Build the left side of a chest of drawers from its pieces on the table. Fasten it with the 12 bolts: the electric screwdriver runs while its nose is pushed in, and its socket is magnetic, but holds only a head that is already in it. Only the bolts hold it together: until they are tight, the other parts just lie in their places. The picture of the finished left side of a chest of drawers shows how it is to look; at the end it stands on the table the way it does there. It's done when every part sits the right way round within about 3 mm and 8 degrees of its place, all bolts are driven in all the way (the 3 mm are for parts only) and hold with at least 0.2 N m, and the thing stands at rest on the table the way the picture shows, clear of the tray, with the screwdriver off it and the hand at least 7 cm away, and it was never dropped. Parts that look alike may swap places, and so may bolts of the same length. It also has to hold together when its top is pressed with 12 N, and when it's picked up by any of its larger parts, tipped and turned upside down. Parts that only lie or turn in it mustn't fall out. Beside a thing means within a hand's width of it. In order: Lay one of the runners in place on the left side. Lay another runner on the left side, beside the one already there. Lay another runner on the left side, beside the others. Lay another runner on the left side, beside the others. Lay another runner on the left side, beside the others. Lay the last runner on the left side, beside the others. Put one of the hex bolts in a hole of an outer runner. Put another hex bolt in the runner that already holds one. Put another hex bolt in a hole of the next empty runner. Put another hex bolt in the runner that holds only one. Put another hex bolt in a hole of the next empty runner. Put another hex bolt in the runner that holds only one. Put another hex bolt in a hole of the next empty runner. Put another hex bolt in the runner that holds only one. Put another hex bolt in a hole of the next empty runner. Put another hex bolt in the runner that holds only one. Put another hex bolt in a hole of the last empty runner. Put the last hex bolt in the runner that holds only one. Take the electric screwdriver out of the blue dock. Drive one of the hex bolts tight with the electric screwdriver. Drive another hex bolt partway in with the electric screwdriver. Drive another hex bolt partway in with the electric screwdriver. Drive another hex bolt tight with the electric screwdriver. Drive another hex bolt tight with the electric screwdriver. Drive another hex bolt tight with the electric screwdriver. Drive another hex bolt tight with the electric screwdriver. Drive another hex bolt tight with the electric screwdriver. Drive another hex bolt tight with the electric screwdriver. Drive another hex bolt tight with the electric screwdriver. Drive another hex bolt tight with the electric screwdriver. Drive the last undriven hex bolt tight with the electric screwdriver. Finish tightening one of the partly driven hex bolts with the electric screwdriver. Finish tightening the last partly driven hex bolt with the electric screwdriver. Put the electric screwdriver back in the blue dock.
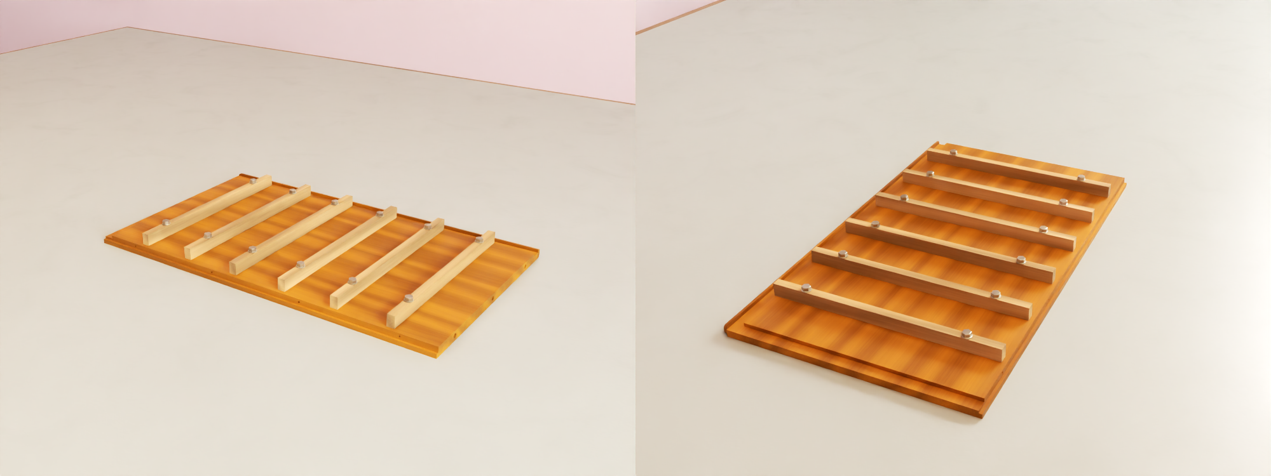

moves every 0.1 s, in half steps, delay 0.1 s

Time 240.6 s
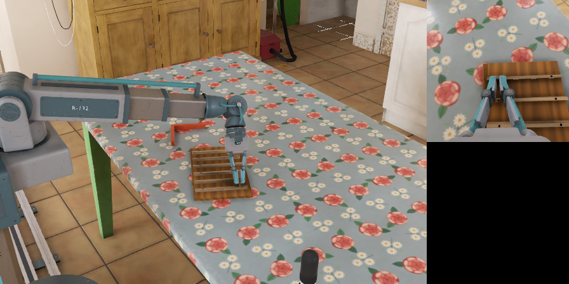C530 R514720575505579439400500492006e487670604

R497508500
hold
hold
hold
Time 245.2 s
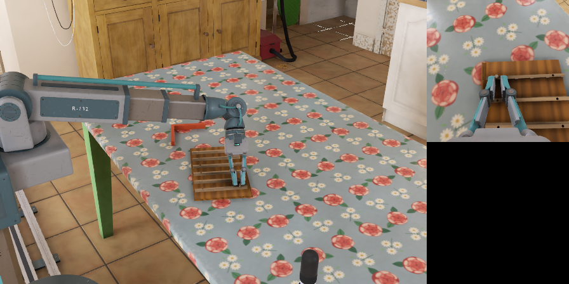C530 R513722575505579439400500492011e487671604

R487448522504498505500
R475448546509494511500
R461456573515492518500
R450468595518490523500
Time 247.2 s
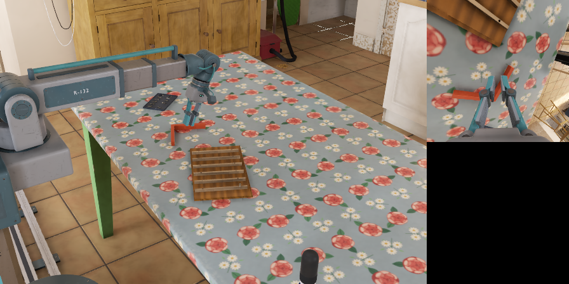C530 R470709655468594486424466445011e469653648

R435502620531486519500
R434502618532484517500
R435502616533484519500
R437502614535486517500
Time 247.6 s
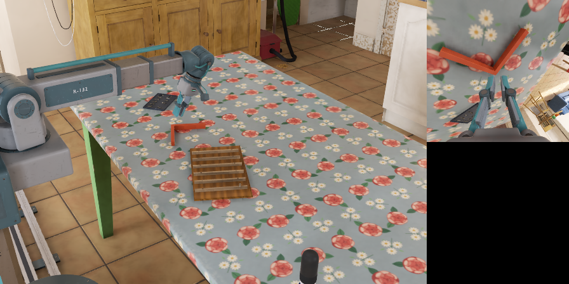C530 R459709675459591498433468433011e464655660

R437504617535486517500
R437504617534486514500
R438506616534486514500
R441506612534488514500
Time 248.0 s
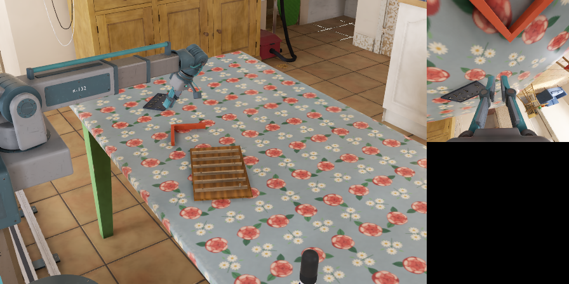C530 R449709694450586511442476422011e460658670

R444510607532490513500
R447512600531490512500
R453514591529492511500
R458518580526492508500
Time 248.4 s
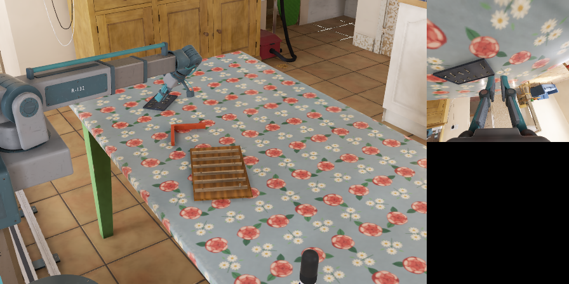C530 R439711712443579522449487415011e456662681

R464524572523494509500
R469532561520494507500
R475538549515496506500
R483542535510498502500
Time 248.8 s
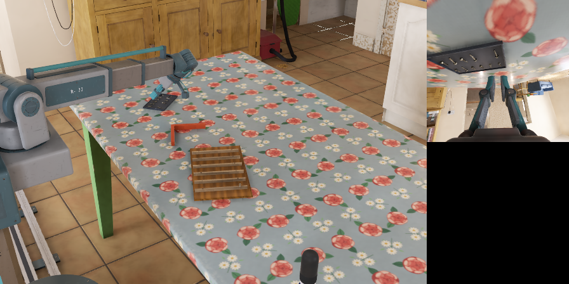C530 R432714724438572529454496411011e453668688

R491542520
R499536509
R500530503
R501522498
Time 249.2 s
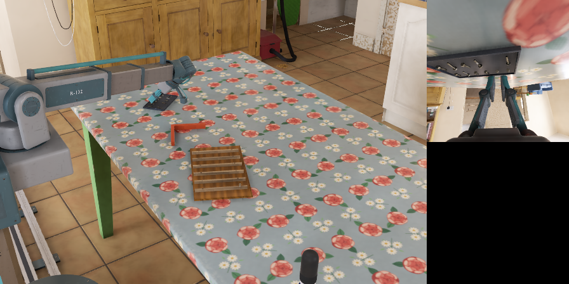C530 R430721729436570532455500411011e452675691

hold
hold
R500502500
hold
hold
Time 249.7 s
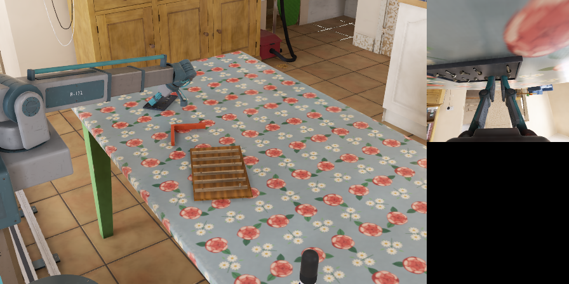C530 R430723729437570532455500411011e452678691

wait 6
R500502500500500500494
hold
hold
R503498500
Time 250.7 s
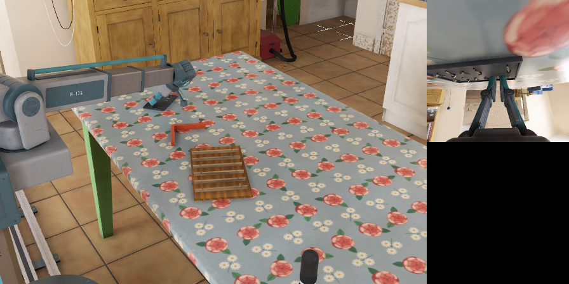C530 R430724729436570532455500411006e452678691

hold
hold
R497502500
hold
hold
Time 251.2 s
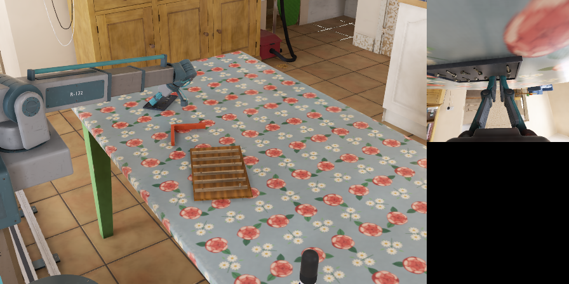C530 R431723729437570532455500411006e452677691

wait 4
R500490500
R500476500
R502458490497500498500
R508446474492502497500
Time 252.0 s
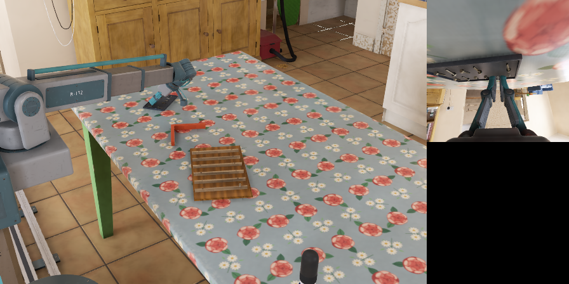C530 R430722729437570532455500411006e452676691

R517444448485504497500
R527448424477508494500
R536460400472510490500
R541468387468510490500
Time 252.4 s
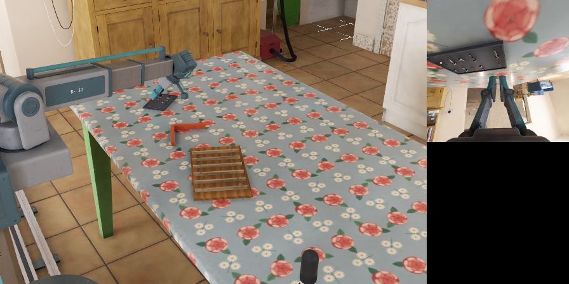C530 R433713722439574528453495412006e452667686

R541478380466512489500
R541486380465512487500
R542492378466514486500
R543496376466514486500
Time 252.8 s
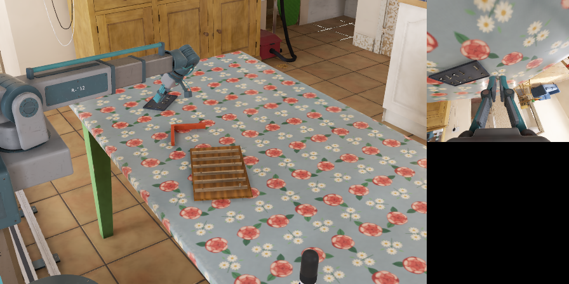C530 R440709702445582518446482418006e454659674

R543498376466514486500
R542498378465514483500
R544496379465514483500
R545496380467514481500
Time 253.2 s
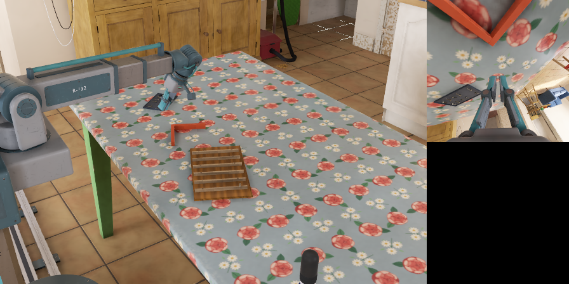C530 R447708682454588506437472427006e455655661

R544496382468514483500
R542500381468514483500
R542500381468514480500
R545498377468516480500
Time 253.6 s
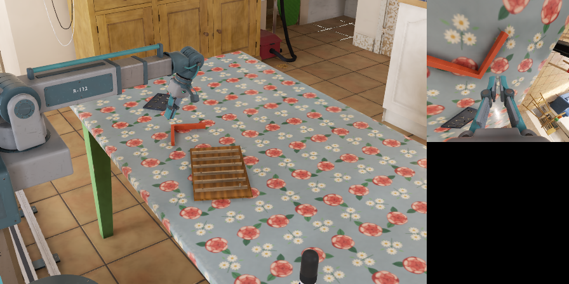C530 R454708662462592494429467438006e456653650

R545496377469516478500
R542496378469516478500
R539498378470514476500
R538500380472514478500
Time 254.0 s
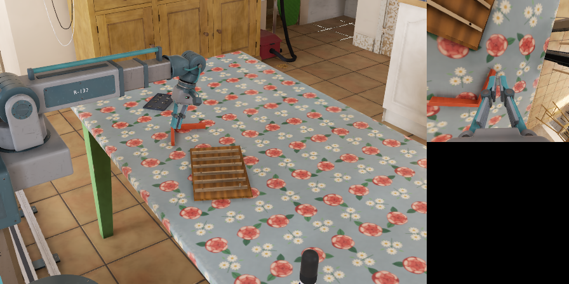C530 R461707642472594480419466452006e457652639

R540500377472516478500
R542498378473516476500
R543498376471516475500
R543498376472514473500
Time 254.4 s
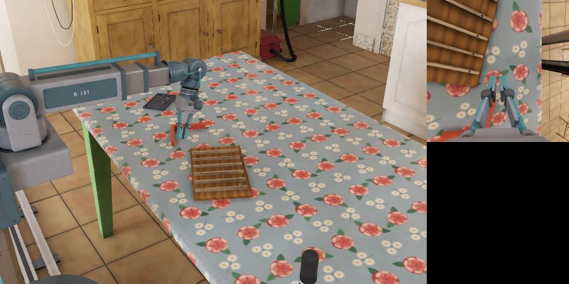C530 R468707621482593468411470465006e457652627

R543500376472514473500
R545502377475514473500
R542506381475514473500
R541508387477512474500
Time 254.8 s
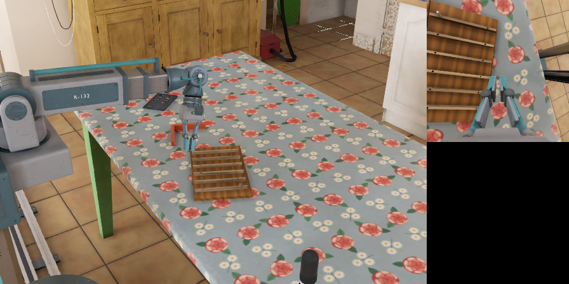C530 R475706601492589455405479477006e457653616

R538512394478510475500
R535518405480510476500
R530526419482508480500
R526534432485506482500
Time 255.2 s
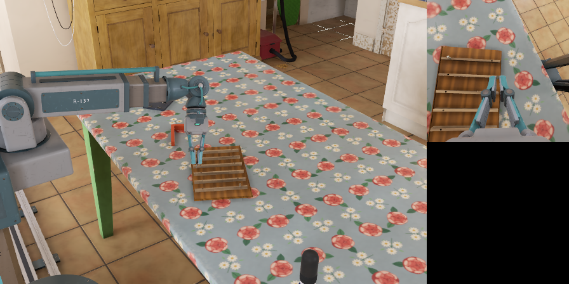C530 R481708582500584445402491485006e458657606

R519540452489504488500
R512544469
R506542485498502496500
R503534495
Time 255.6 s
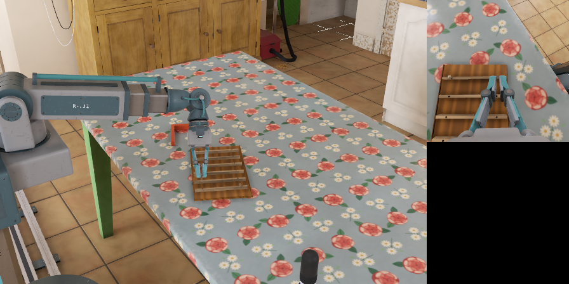C530 R484714573505579439401497489006e459664601

R501522498
hold
R500504500
hold
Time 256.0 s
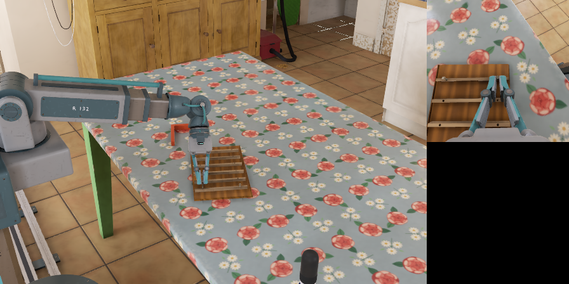C530 R485719572505579439401498490006e459668600

hold
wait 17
R500504500
R502508501
R502508501
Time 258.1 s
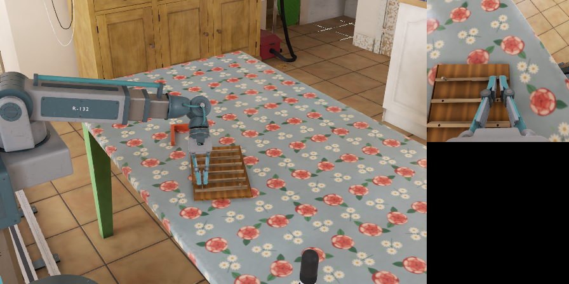C530 R485719572505579439401498489006e459668600

hold
hold
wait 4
R500502500498500499500
R497506500
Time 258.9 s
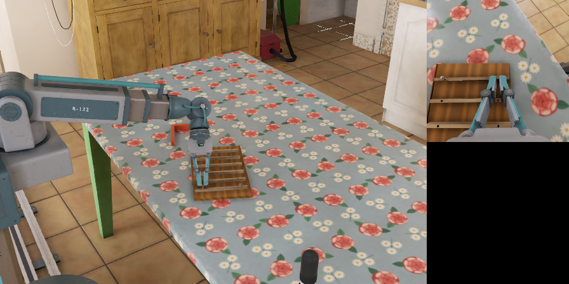C530 R485720572505579439401498489006e459669600

R497510500
R496510499
hold
hold
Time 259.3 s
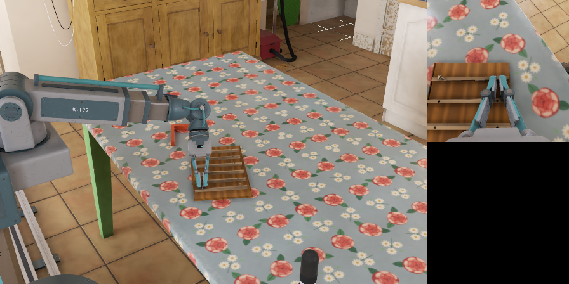C530 R485721572506579439401499489006e459670600

hold
hold
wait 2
R500500500500500500505
hold
